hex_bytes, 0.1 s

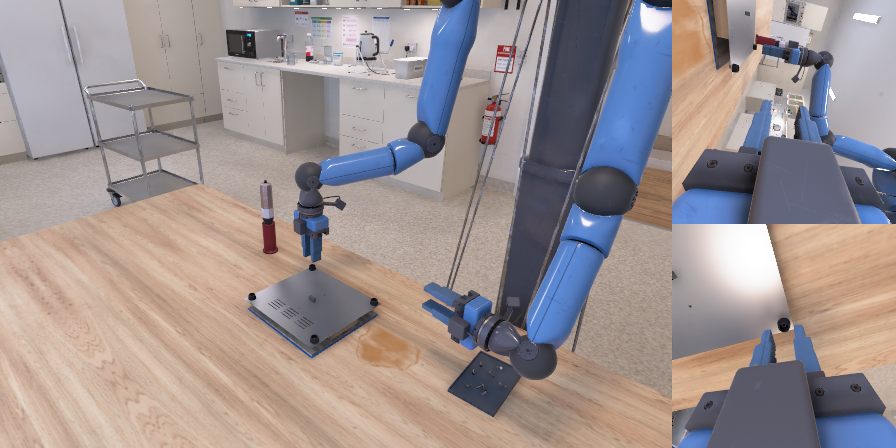R -66 615 1071, 0 100 1, -63 -1 78, 27. L 195 542 768, -63 0 78, 0 -100 0, 32. Base. Camera 694, 0 44 90, 100 0 0

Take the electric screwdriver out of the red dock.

8268337F5800800800B7C800800800800800800A8E800800800
